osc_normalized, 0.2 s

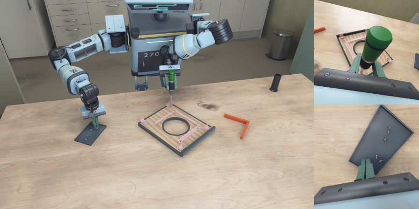R 471 -406 15, 0 0 -100, 22 -97 0, 2. L 418 2 161, 83 -8 -55, -9 -100 0, 31. Base. Camera 1480 -264 876, -79 14 -60, 18 98 -1

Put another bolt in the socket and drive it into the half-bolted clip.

[0.000, 0.000, 0.000, 0.000, 0.000, 0.000, 0.99, -0.007, 0.002, 0.001, 0.000, 0.000, 0.000, 1.00, 0.000, 0.000, 0.000]
